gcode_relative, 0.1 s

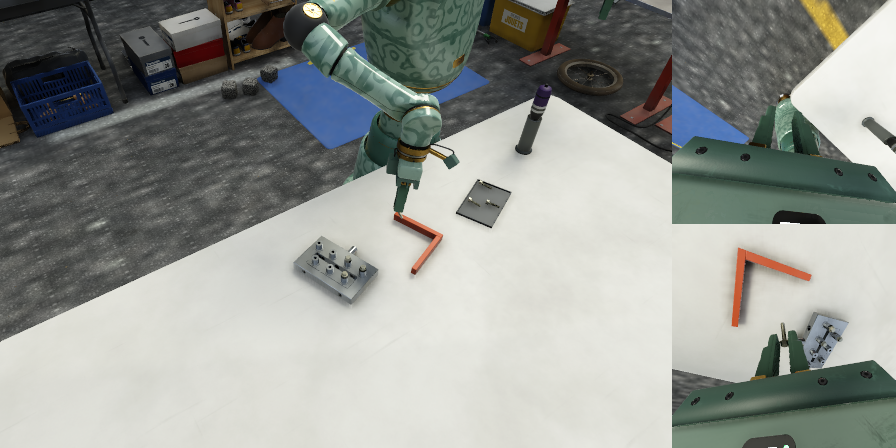R 351 -552 128, 5 -25 -97, 57 -79 24, 13. L 400 361 267, 0 0 -100, 30 -95 0, 24. Base. Camera 758 -1227 911, -45 51 -74, 75 66 0

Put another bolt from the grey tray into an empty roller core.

T1 G91 G1 X-3.6 Y-19.5 Z-1.1 A-1.5 B3.5 C1.3 S0.4
